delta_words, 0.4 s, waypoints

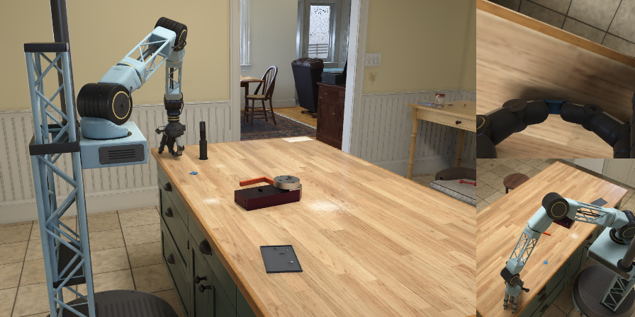R -326 590 2214, 0 100 1, -59 -1 81, 12, tips 0 -20 158, 30 107 171, 0 15 160, -30 106 171. Camera 1362, 0 26 96, 100 0 0

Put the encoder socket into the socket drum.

R right 1 up 9 near 1 tipnear 1 close 12t500504498i500501499m500494497r500492504
